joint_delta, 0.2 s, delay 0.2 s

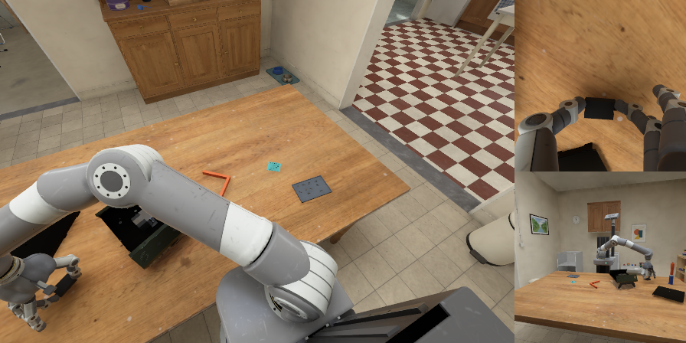R joints -37 61 47 71 -66 78 -66, 371 604 60, 0 0 -100, -65 76 0, 48, tips 0 -37 175, 30 95 176, 0 34 178, -30 94 176. Torso joints 679. Base. Camera 8 125 782, 56 -26 -79, -42 -91 0

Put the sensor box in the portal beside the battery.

R518488513511486525489485t500513497i500501500m500480495r500500500 T501 B500500500
